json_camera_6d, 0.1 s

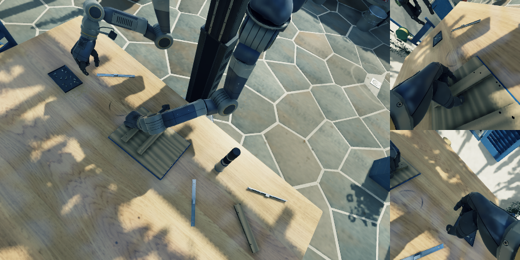R -459 -272 885, -17 42 89, -49 75 -44, 29, tips 15 17 124, 15 77 126, 6 44 74, -10 40 66, -21 39 60. L -272 -22 949, -21 40 90, 78 62 -10, 31, tips 15 -14 124, 15 -76 126, 6 -44 73, -10 -40 65, -21 -39 59. Base. Camera 907, 17 -42 -89
{"right": {"position": [-0.459, -0.272, 0.885], "rotation": [0.858, 0.509, -0.076, -0.486, 0.753, -0.444], "gripper": 0.029, "thumb": [0.015, 0.017, 0.124], "index": [0.015, 0.077, 0.126], "middle": [0.006, 0.044, 0.074], "ring": [-0.010, 0.040, 0.066], "little": [-0.021, 0.039, 0.060]}, "left": {"position": [-0.272, -0.022, 0.949], "rotation": [0.593, -0.677, 0.436, 0.778, 0.621, -0.095], "gripper": 0.031, "thumb": [0.015, -0.014, 0.124], "index": [0.015, -0.076, 0.126], "middle": [0.006, -0.044, 0.073], "ring": [-0.010, -0.040, 0.065], "little": [-0.021, -0.039, 0.059]}, "base": [0.000, 0.000, 0.000]}

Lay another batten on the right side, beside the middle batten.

{"right": {"position": [-0.459, -0.272, 0.885], "rotation": [0.858, 0.509, -0.076, -0.486, 0.753, -0.445], "gripper": 0.028, "thumb": [0.015, 0.017, 0.124], "index": [0.015, 0.077, 0.126], "middle": [0.006, 0.044, 0.074], "ring": [-0.010, 0.040, 0.066], "little": [-0.021, 0.039, 0.060]}, "left": {"position": [-0.272, -0.022, 0.948], "rotation": [0.593, -0.677, 0.436, 0.778, 0.621, -0.093], "gripper": 0.033, "thumb": [0.015, -0.013, 0.124], "index": [0.015, -0.076, 0.126], "middle": [0.006, -0.044, 0.073], "ring": [-0.010, -0.040, 0.066], "little": [-0.021, -0.039, 0.059]}, "base": [0.000, 0.000, 0.000]}
